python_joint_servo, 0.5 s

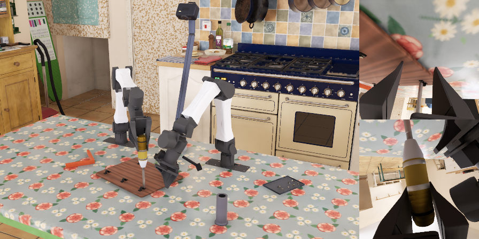R joints 46 22 83 14 91 1, 450 103 947, 62 62 -49, -71 71 0, 36. L joints 17 6 123 27 71 -35, 377 170 782, 27 -43 -86, 83 56 -2, 56. Camera 1764 1012 1600, -83 -47 -32, -49 87 -1
right.servo_j([0.805, 0.378, 1.453, 0.251, 1.586, 0.014])
right.gripper.move(0.036)
left.servo_j([0.291, 0.107, 2.147, 0.472, 1.232, -0.608])
left.gripper.move(0.056)

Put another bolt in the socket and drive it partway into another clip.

right.servo_j([0.805, 0.384, 1.457, 0.246, 1.587, 0.014])
right.gripper.move(0.026)
left.gripper.move(0.055)
